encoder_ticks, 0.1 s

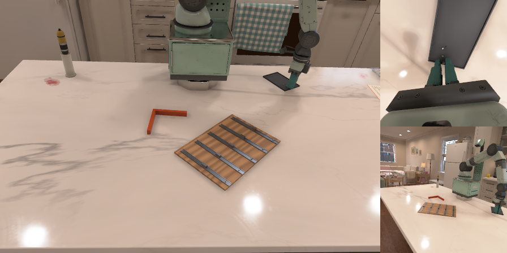R joints -81 58 1 104 3 20 25, 62 423 23, -3 -3 -100, -81 59 1, 13. Camera 1155 -93 649, -78 5 -62, 3 100 4
1130,2707,2057,3232,2078,2278,2330,13

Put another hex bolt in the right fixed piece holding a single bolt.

1111,2698,2045,3256,2062,2239,2323,13
